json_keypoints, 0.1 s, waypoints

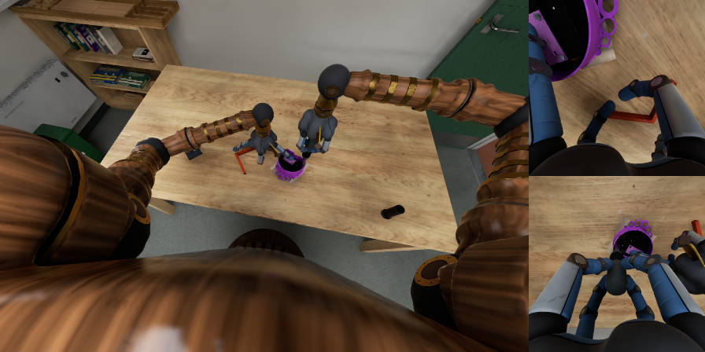R 545 -93 231, -1 -1 -100, 71 70 -1, 30, tips 0 -24 178, 24 -1 178, 1 25 178, -26 0 178. L 569 107 55, -1 0 -100, -100 0 1, 15, tips 0 18 163, 145 0 158, 0 -17 163, -146 0 157. Base. Camera 98 11 829, 42 8 -90, 18 -98 0
{"right": {"points": [545.6, -92.3, 350.8, 526.7, -111.0, 231.2, 562.4, -75.8, 230.5], "thumb": [0.0, -24.3, 178.1], "index": [24.1, -0.7, 178.4], "middle": [0.5, 25.5, 177.9], "ring": [-25.6, -0.5, 178.2]}, "left": {"points": [569.8, 106.9, 174.8, 551.5, 107.3, 54.9, 586.8, 107.4, 54.7], "thumb": [0.0, 17.5, 162.9], "index": [145.1, 0.2, 158.5], "middle": [0.3, -17.4, 162.8], "ring": [-146.1, 0.0, 157.5]}, "base": [0.0, 0.0, 0.000]}

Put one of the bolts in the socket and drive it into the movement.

{"right": {"points": [545.9, -94.2, 350.0, 532.0, -106.0, 230.0, 557.1, -81.2, 229.9], "thumb": [-1.0, -3.6, 166.2], "index": [-6.0, 1.2, 160.4], "middle": [0.0, -3.6, 160.8], "ring": [4.4, -3.5, 160.2]}, "left": {"points": [569.6, 108.3, 174.9, 551.4, 107.6, 55.0, 586.8, 107.7, 54.8], "thumb": [0.0, 17.6, 162.9], "index": [146.4, 0.2, 158.0], "middle": [0.3, -17.5, 162.8], "ring": [-146.2, 0.0, 157.7]}, "base": [-0.1, 0.3, 0.000]}
